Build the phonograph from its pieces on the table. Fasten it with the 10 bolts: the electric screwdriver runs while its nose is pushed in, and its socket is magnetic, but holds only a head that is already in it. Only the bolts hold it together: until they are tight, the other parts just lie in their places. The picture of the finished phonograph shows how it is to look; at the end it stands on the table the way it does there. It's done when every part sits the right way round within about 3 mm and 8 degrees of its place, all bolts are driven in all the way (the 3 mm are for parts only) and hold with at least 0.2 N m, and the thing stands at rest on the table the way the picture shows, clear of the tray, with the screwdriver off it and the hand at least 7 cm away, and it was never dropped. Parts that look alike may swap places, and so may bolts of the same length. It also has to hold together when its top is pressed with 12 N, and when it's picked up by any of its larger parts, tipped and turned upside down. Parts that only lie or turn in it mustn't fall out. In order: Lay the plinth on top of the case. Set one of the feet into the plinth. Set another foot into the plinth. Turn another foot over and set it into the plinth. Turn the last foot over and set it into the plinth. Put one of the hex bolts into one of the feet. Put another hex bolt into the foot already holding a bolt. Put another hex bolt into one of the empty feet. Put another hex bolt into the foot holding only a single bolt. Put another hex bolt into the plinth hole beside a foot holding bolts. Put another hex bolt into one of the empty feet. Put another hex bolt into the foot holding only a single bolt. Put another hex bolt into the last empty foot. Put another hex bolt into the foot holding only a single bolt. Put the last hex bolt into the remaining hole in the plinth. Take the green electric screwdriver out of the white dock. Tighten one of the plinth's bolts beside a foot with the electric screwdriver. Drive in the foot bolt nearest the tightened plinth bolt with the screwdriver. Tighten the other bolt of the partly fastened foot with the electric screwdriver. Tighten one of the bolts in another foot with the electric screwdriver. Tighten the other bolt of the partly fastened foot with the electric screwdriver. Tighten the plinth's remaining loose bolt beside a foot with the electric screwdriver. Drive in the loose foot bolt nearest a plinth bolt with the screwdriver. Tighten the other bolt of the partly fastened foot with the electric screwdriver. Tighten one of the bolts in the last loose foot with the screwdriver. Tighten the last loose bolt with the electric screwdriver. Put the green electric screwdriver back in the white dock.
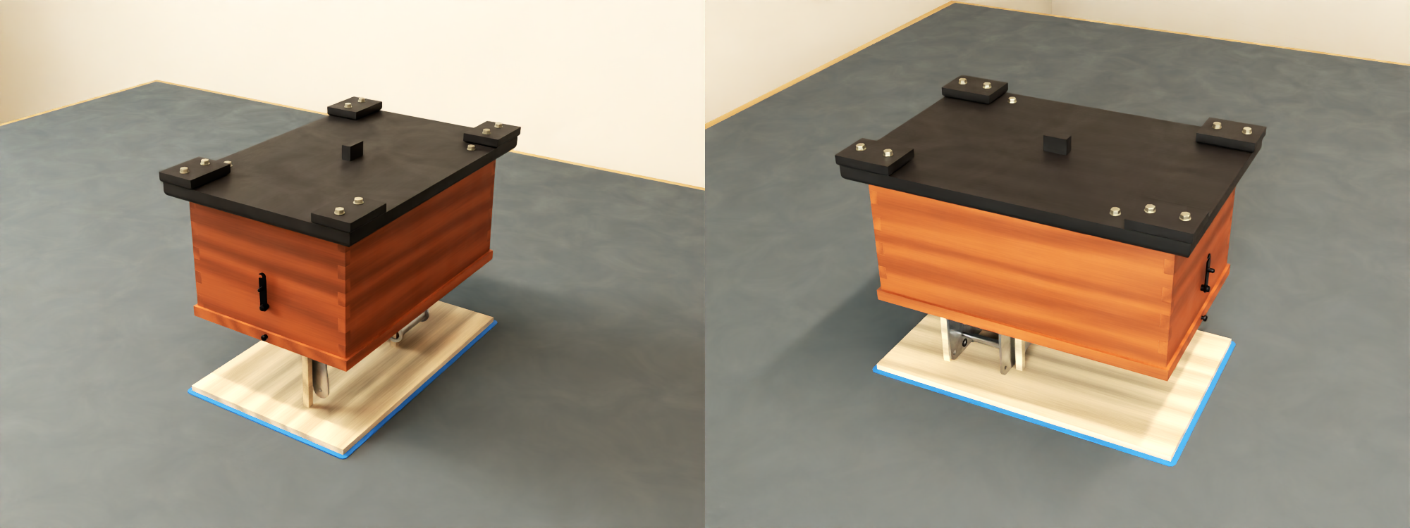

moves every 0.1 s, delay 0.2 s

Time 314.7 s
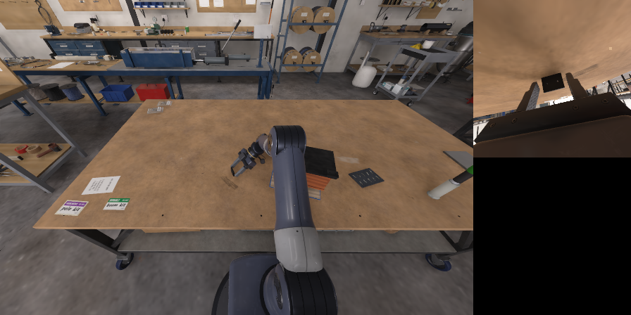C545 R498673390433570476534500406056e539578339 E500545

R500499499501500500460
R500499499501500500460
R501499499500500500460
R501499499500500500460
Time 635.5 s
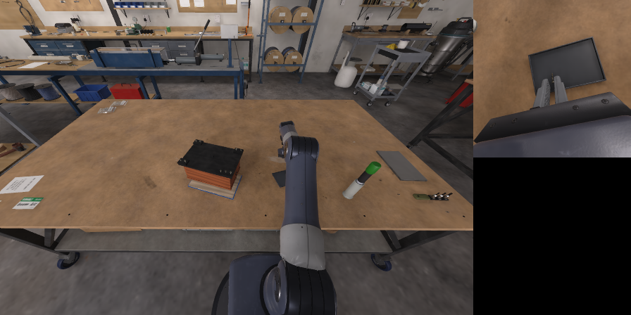C545 R580669390517584448405499468012e556588344 E500545

hold
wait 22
R501500499
R501502500
R501503500
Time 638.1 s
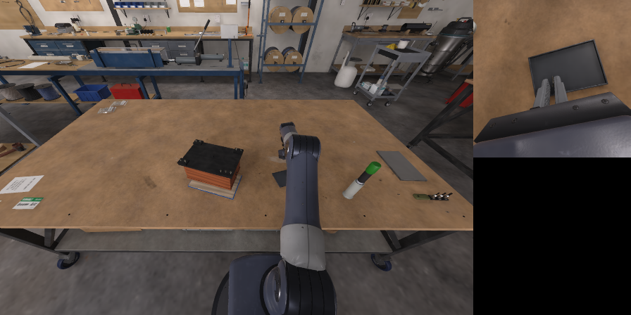C545 R580669389517584448405499468012e557586343 E500545

R500503499
R500503499
R500503499
R500502500
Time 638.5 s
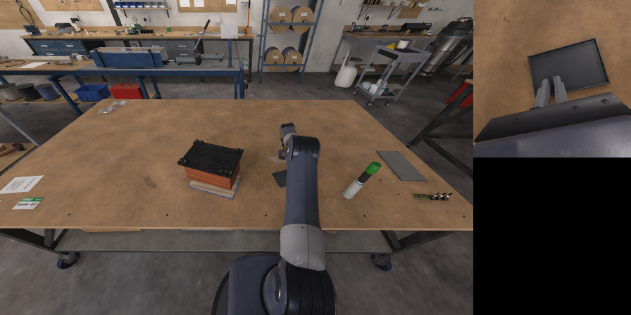C545 R580671389517584448405499468012e557587343 E500545

R500502499
R500499499
hold
hold
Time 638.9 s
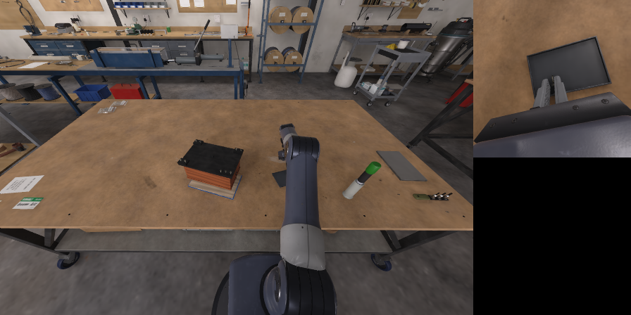C545 R580671389517584448405500468012e557587344 E500545

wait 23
R500500499500500500488
hold
hold
hold
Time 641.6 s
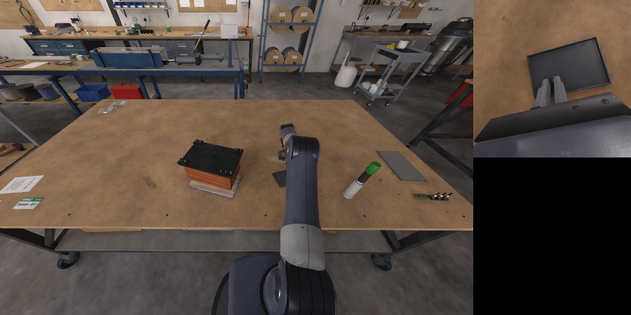C545 R580671389517584448405499468007e557587343 E500545

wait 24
R500499499
R500497499
R500493500
R497487502501500501500
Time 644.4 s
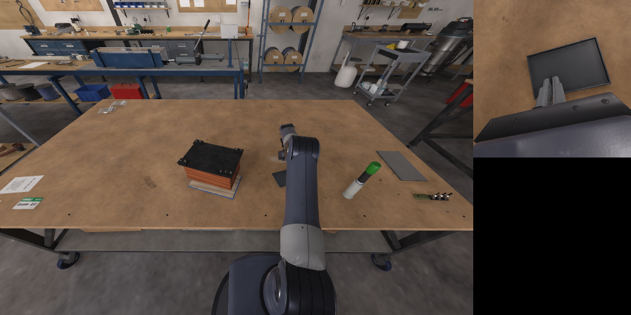C545 R580671389517584448405499468006e557587344 E500545

R493482505501499503500
R489475508502498505500
R484469511502498507500
R477464513503497509500
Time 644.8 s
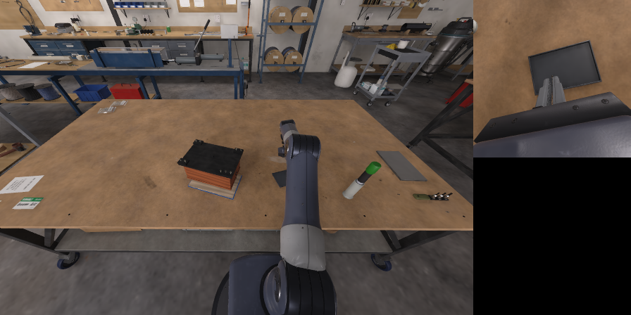C545 R578665391515585449406497467006e556585343 E500545

R471463514504495510500
R468463513505493511500
R467464512505492513500
R465462512506490514500
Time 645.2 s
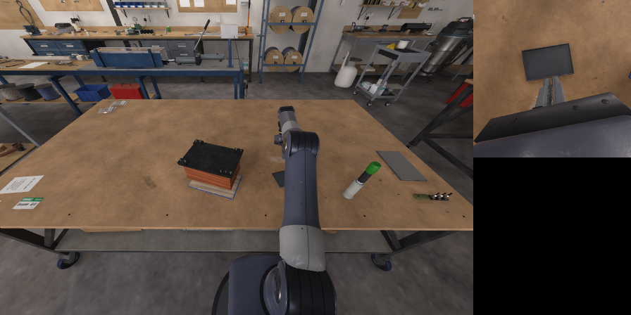C545 R567649397506589455409486461006e553581341 E500545

R465462511507489514500
R463465510508488514500
R462467510509487515500
R459467509510485515500
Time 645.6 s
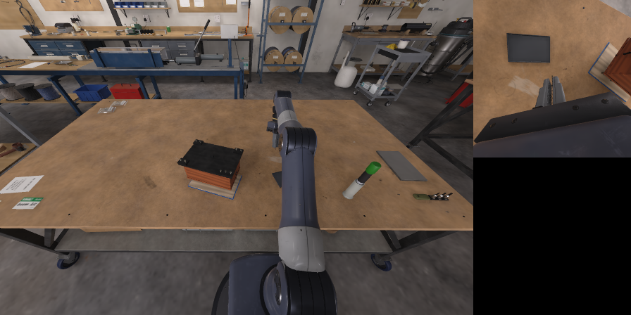C545 R552633403494593464421473445006e549576340 E500545

R458469507510483516500
R458473503509482516500
R457475498508481516500
R456477494507480517500
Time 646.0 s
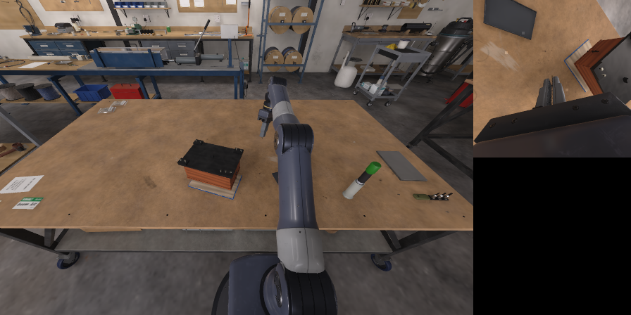C545 R534620406479594474444467424006e544571338 E500545

R454480492507479518500
R454483490507478518500
R454486489507479518500
R454492490508480519500
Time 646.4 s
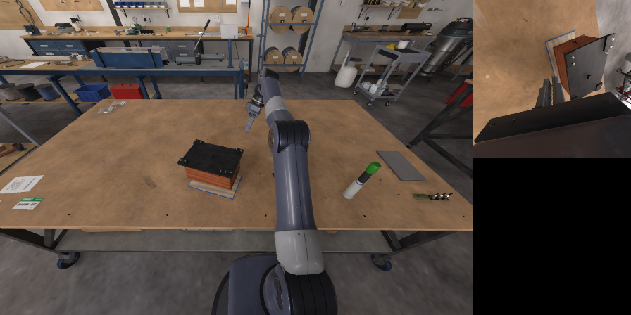C545 R513610404463590475481467408006e539567335 E500545

R453498492510481519500
R451502495511484520500
R451506497511486520500
R453511497512489519500
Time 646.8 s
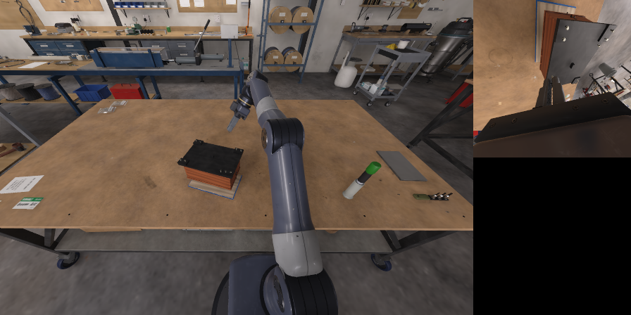C545 R492608400447580473518480404006e534564332 E500545

R457516497511492517500
R465520497509494514500
R474523498507497511500
R484521498505499507500
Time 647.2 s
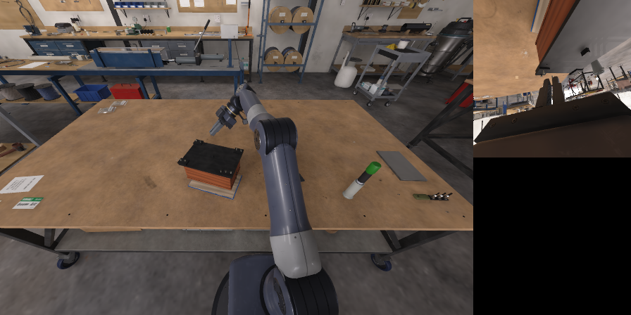C545 R472613400431568475536503407006e529563331 E500545

R491516498503500503500
R496511498502500501500
R499506498
hold
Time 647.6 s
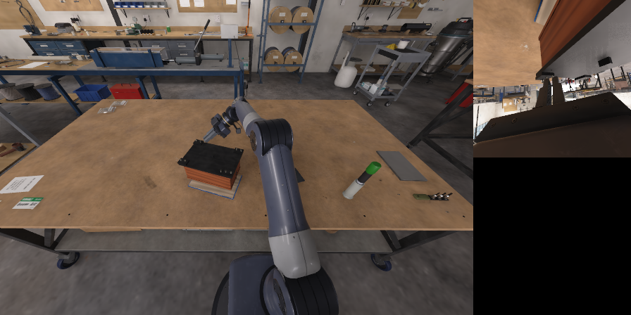C545 R465622399425563478537512408006e527564331 E500545

hold
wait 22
R501501499
R501502499
R501503500
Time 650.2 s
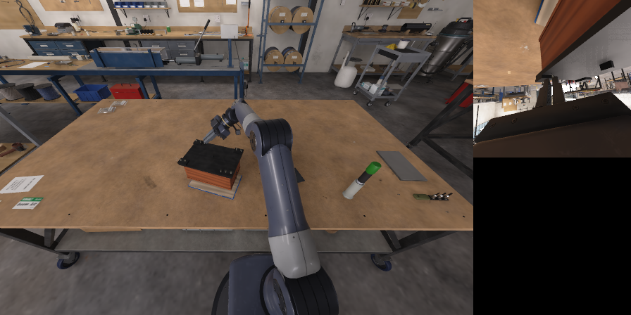C545 R465623399425563478537513408006e526564331 E500545

R501503500
R501503499
R501502499
R501502499
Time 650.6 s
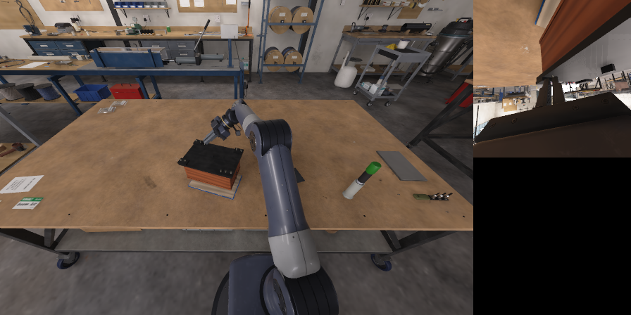C545 R465624399425563478537513408006e526565332 E500545

hold
hold
hold
hold
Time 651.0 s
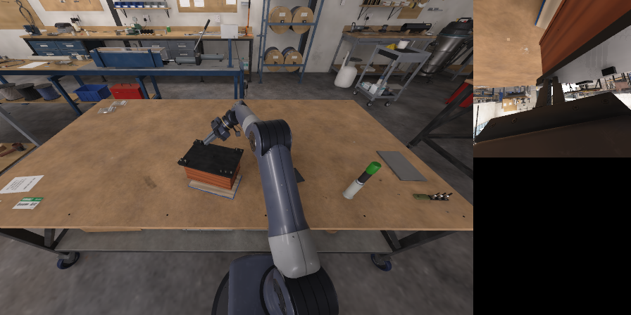C545 R465625399425563478537513408006e526565332 E500545

hold
hold
hold
R501499499500500500514
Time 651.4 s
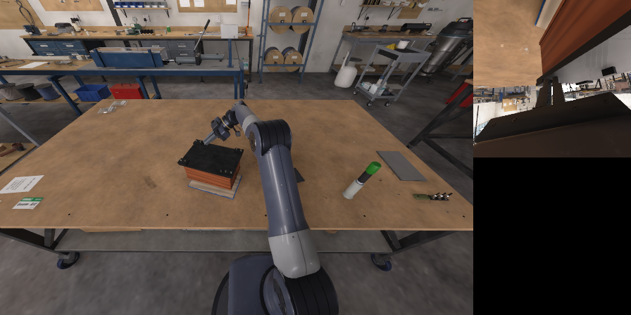C545 R465625399425563478537513408006e526565332 E500545

R501499499500500500505
hold
hold
hold
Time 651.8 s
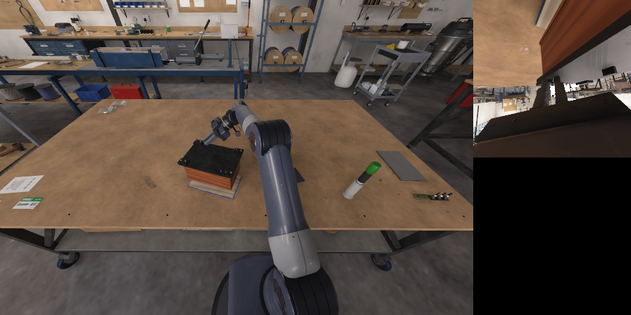C545 R465625399425563478537513408016e526565332 E500545

hold
hold
hold
hold
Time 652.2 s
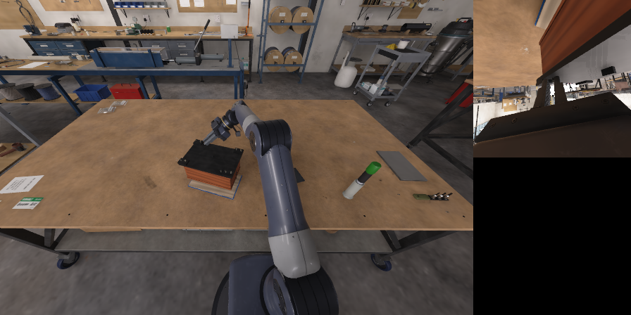C545 R465625399425563478537512408011e526565332 E500545

hold
hold
hold
hold
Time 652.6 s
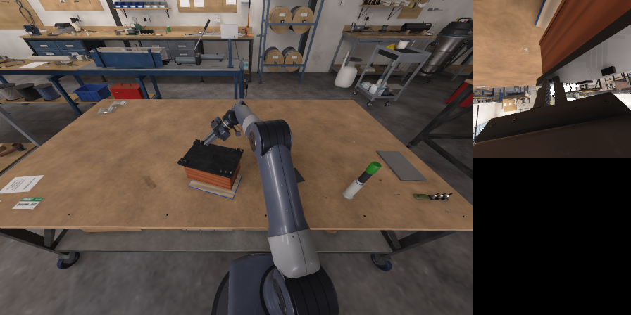C545 R465625399425563478537512408011e526565332 E500545

hold
hold
hold
hold
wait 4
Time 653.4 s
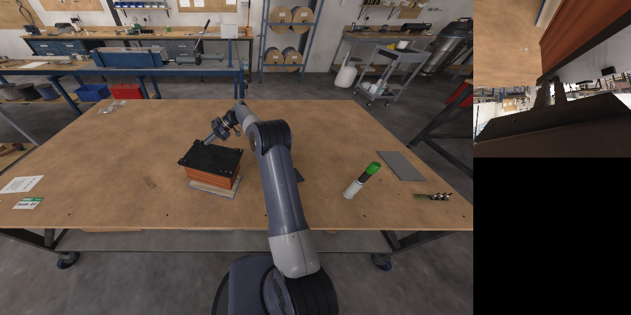C545 R465625399425563478537512408011e526565332 E500545

hold
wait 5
R501498499
R502495499
R503491499
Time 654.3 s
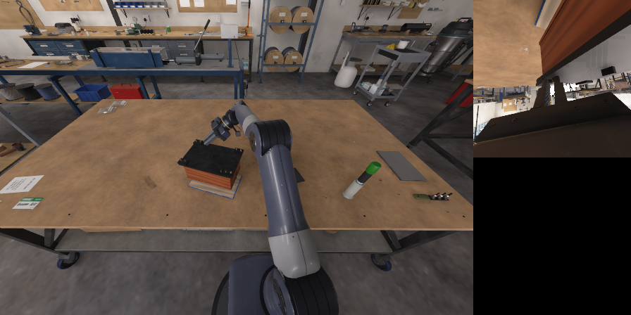C545 R465625399425563478537512408011e526565332 E500545

R503487499499501499500
R503484499498502497500
R501480499496505494500
R499478499494508490500
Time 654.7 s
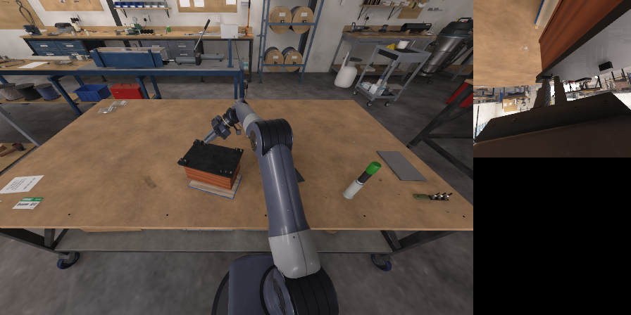C545 R466622399426563478537511408011e527564331 E500545

R497479498493512486500
R496481498493516484500
R494484498493520483500
R494489500493522484500
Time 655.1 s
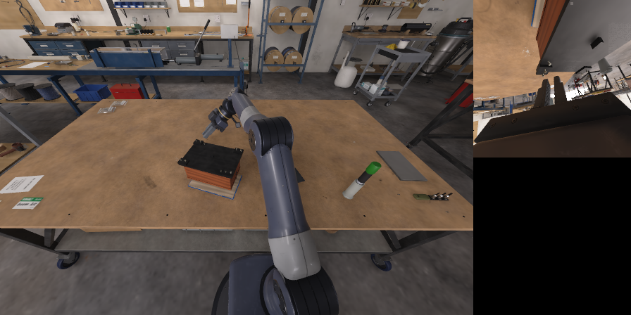C545 R465614399433572481526499403011e525561328 E500545

R495492501495523485500
R495496501497525486500
R495499501498526488500
R495504503500526490500
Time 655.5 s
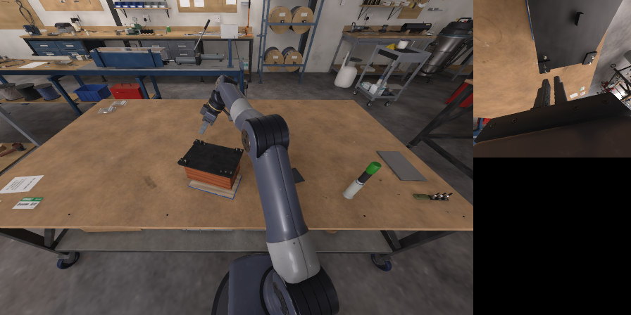C545 R462609399449586493492486401011e520557323 E500545

R495508504502527491500
R496513503503525492500
R496516502504522494500
R497517501505517496500
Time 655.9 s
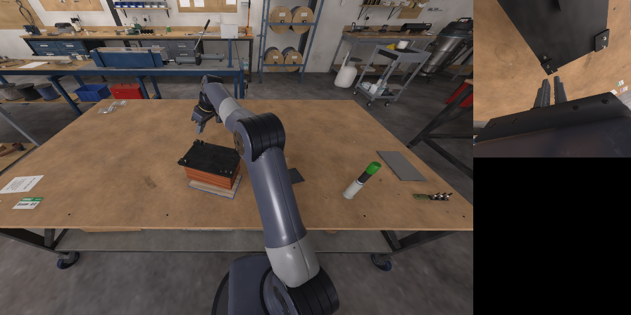C545 R460611401464593510451490413011e515553318 E500545

R498516500504512498500
R500513500503507499500
R501509500501503499500
R501505499
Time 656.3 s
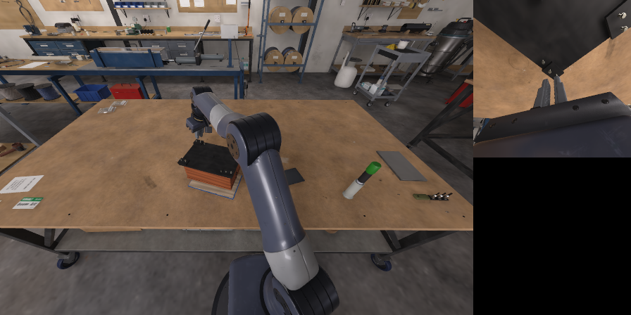C545 R458619402475594523429499429011e512551314 E500545

hold
hold
hold
hold
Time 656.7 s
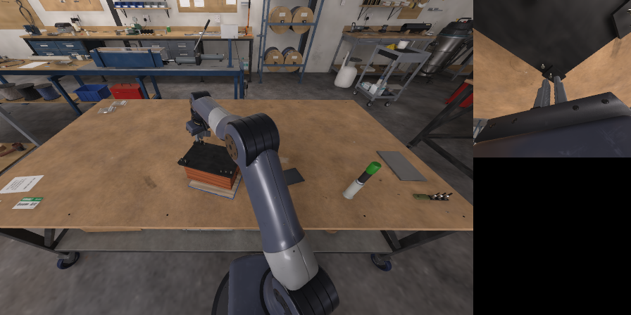C545 R458622402477594525427500431011e512552314 E500545

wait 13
R501500499
R501501499
R501502499
R501503499
R501503499
R501502498
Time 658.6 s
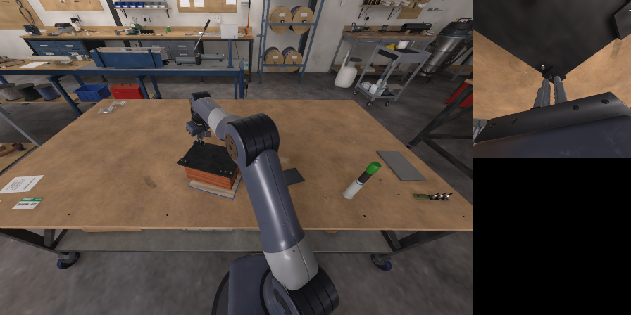C545 R458622402477594525428500431011e512552315 E500545

R501501498
R501500499
hold
hold
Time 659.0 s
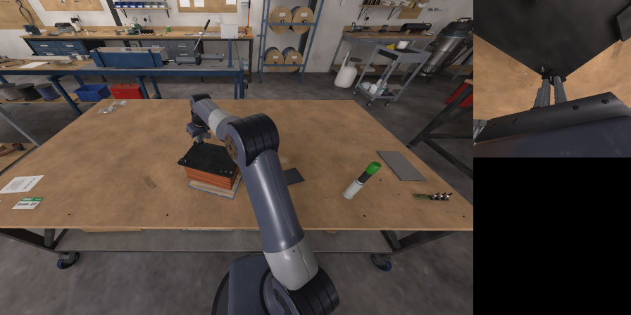C545 R458624402477594525428500431011e512552315 E500545

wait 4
R501499499500500500497
R501499499500500500505
hold
hold
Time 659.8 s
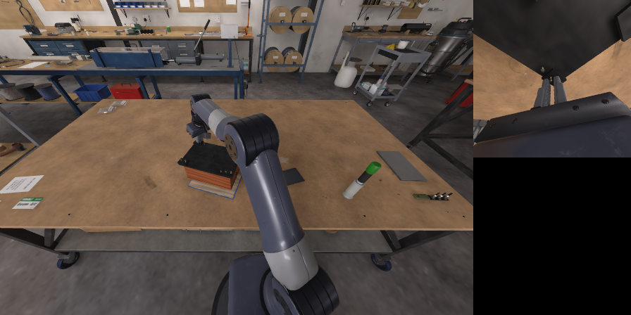C545 R458624402477594525428500431007e511552315 E500545

hold
hold
hold
hold
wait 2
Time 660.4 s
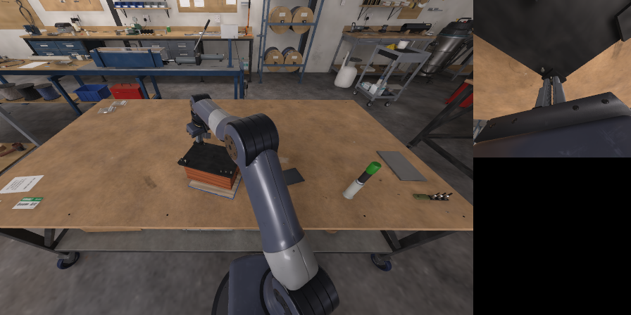C545 R458624402477594525428500431007e511552315 E500545

hold
hold
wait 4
R502499499501500501514
R502499499501500501504
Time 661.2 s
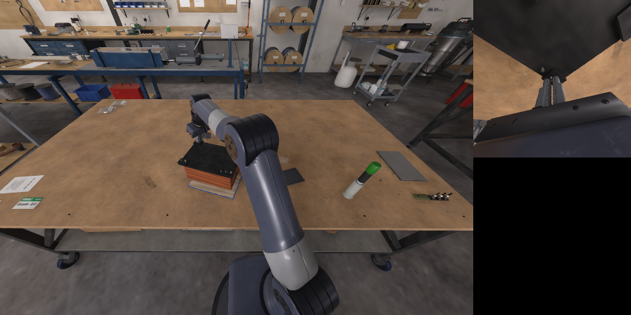C545 R458624402477594525428500431007e511552315 E500545

R501498499500500500500
hold
hold
hold
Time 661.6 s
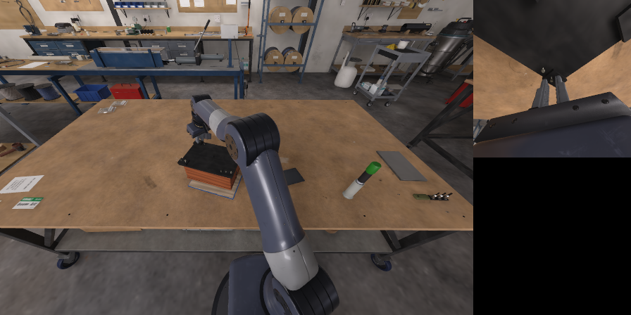C545 R458624402477594525428500431011e512552314 E500545

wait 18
R501498499500501500500
R501496499
R501495499500504500500
R502494499500509500500
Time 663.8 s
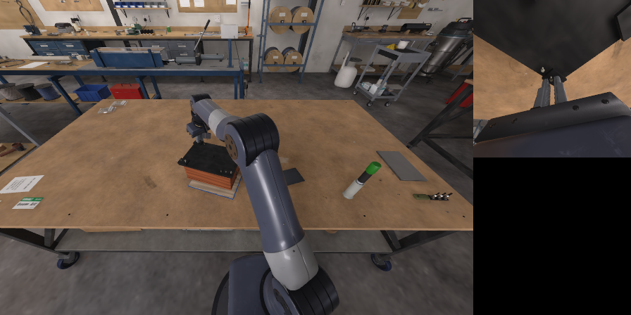C545 R458624402477594525427500432011e512552314 E500545

R502494500500514500500
R503495500500520500500
R503496500500525500500
R502497500500527500500
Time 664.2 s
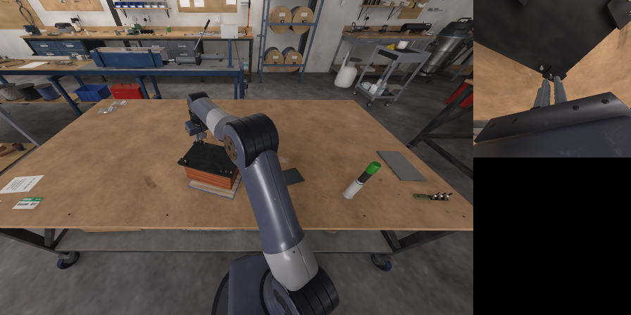C545 R458622402482594528417500445011e511551314 E500545

R503499500500528500500
R504500500500530500500
R503500500500531500500
R503500500500530500500
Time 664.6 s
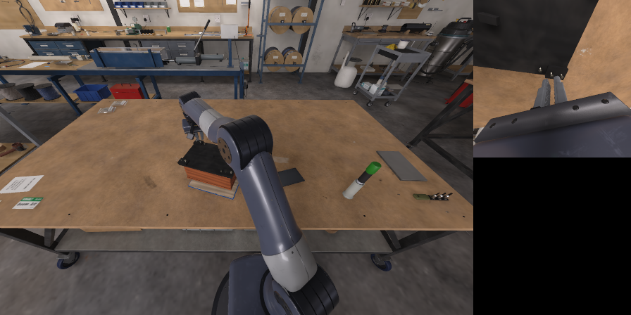C545 R459621403495594533401500484011e508552313 E500545

R503499499501529500500
R503499499501529500500
R503499498500530500500
R503500498500529500500
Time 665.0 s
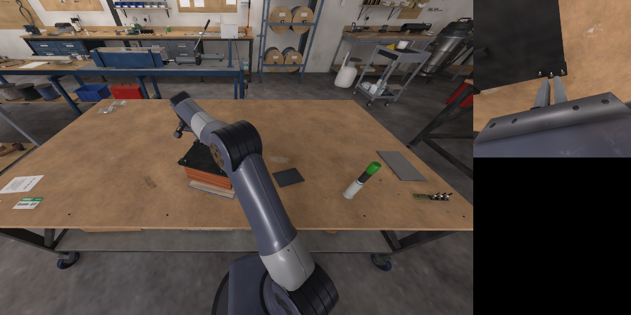C545 R460621403510594532404500529011e503556314 E500545

R502499498501524500500
R502499498501519500500
R502499498500514500500
R502499499500509500500
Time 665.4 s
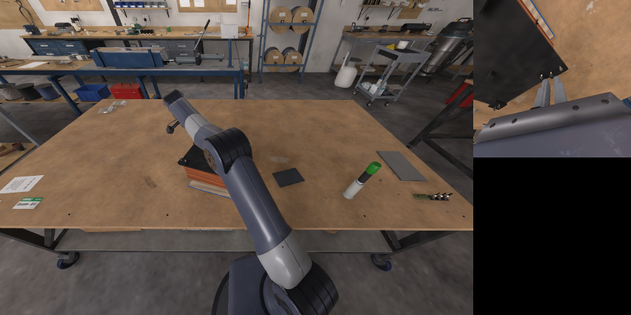C545 R461621402522594526424500564011e499564318 E500545

R502499499500505500500
hold
hold
hold
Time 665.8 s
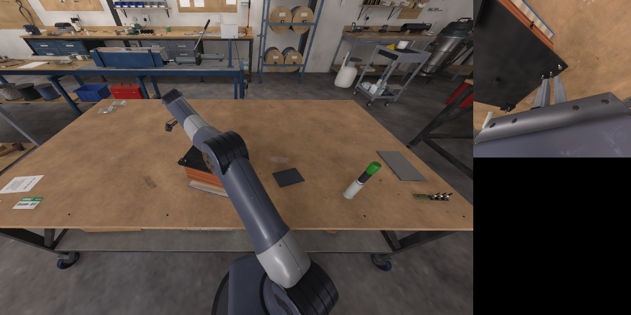C545 R462621402525594523432500574011e497567320 E500545

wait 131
R504498501
R509497503
R517496507499499501500
R525494510
R535492513499499501500
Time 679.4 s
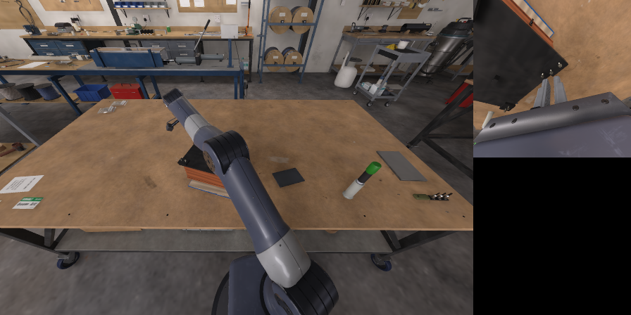C545 R463621403525594523432500574011e498567321 E500545

R541490513499498501500
R545490514499498501500
R547491514499499502540
R549491512500499502540
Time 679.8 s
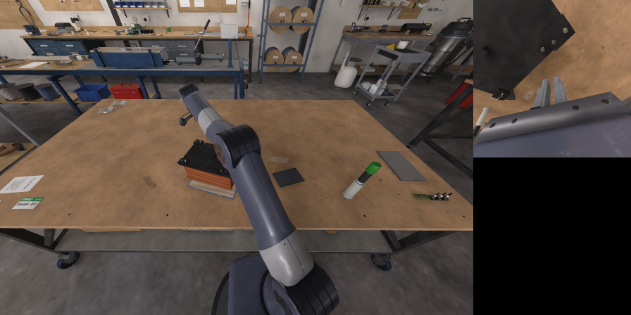C545 R477618408524595522430501572011e506563322 E500545

R551489509500498501539
R550489507500498501500
R551491506500499501500
R551492504500499501500
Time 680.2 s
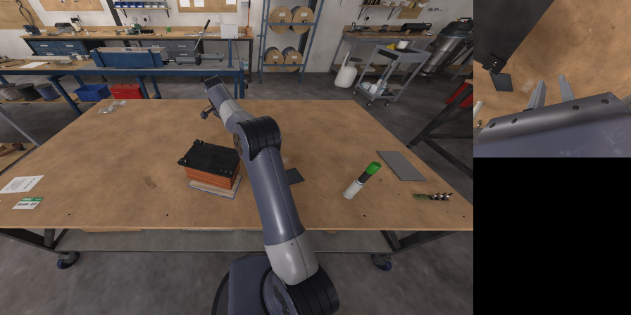C545 R498614414521595521429500570033e517557323 E500545

R549493502500498501500
R551493500500498501500
R551492498501499501500
R550493495501499501500
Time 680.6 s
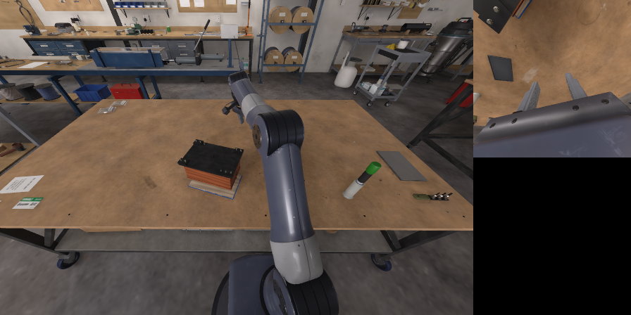C545 R520611416518596522427499568054e528552321 E500545

R549494494501499500500
R548494492502499500500
R549495490
R549495488501499500500
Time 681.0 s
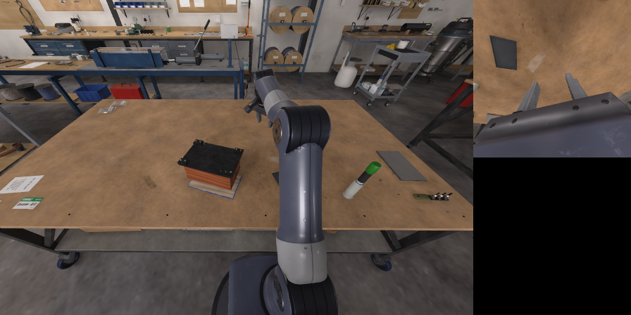C545 R542609415517596523426497567054e538547317 E500545

R548495486502499500500
R549495483502499500500
R550496482502499499500
R548496481502500499500
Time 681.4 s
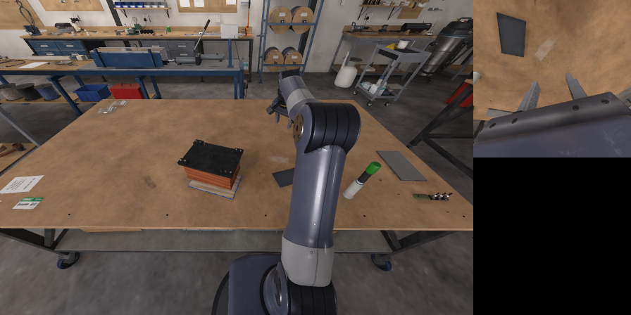C545 R563607410516595526425495566054e547543311 E500545

R546497478502500499500
R545498475502500498500
R543498473502500498500
R541497471502500498500
